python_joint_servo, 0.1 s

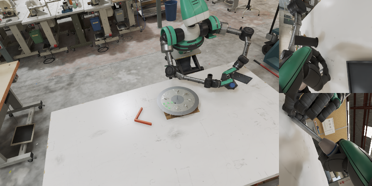R joints 56 11 -42 70 99 -36 -103, 659 109 40, 61 53 -59, -18 81 55, 0, tips 35 64 103, 20 37 69, 5 36 69, -9 32 65, -21 30 62. L joints 82 60 -82 103 114 -48 -102, 527 121 0, 47 -25 -85, 46 89 0, 0, tips 18 -40 106, 19 -52 107, 7 -45 63, -10 -43 56, -22 -42 51. Torso joints 148. Base. Camera 1561 -770 1064, -75 12 -66, 26 96 -13
right.servo_j([0.973, 0.184, -0.736, 1.230, 1.733, -0.629, -1.796])
right.gripper.move(0.000)
right.move_thumb(0.035, 0.064, 0.103)
right.move_index(0.020, 0.037, 0.069)
right.move_middle(0.005, 0.036, 0.069)
right.move_ring(-0.009, 0.032, 0.065)
right.move_little(-0.021, 0.030, 0.062)
left.servo_j([1.433, 1.044, -1.438, 1.806, 1.997, -0.830, -1.785])
left.gripper.move(0.000)
left.move_thumb(0.018, -0.040, 0.106)
left.move_index(0.019, -0.052, 0.107)
left.move_middle(0.007, -0.045, 0.063)
left.move_ring(-0.010, -0.043, 0.056)
left.move_little(-0.022, -0.042, 0.051)
torso.move(0.148)
base.move(0.000, 0.000, 0.000)

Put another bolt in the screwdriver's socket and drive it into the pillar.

right.servo_j([0.974, 0.188, -0.738, 1.237, 1.723, -0.620, -1.787])
right.move_thumb(0.034, 0.066, 0.102)
right.move_index(0.021, 0.044, 0.057)
right.move_middle(0.005, 0.043, 0.058)
right.move_ring(-0.010, 0.040, 0.051)
right.move_little(-0.022, 0.039, 0.048)
left.servo_j([1.433, 1.040, -1.438, 1.802, 1.996, -0.829, -1.787])
left.move_thumb(0.018, -0.043, 0.105)
left.move_index(0.020, -0.048, 0.105)
left.move_middle(0.007, -0.045, 0.065)
left.move_ring(-0.011, -0.042, 0.057)
left.move_little(-0.021, -0.041, 0.052)
